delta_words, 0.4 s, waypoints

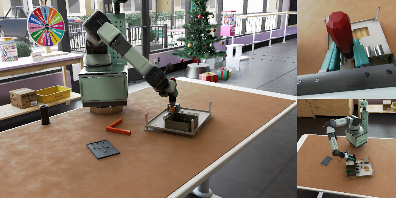R 104 402 1377, 38 54 75, 89 0 -46, 31. Camera 572, -1 30 95, 100 2 0

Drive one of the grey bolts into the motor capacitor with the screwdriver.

R up 51 tipaway 0 close 31
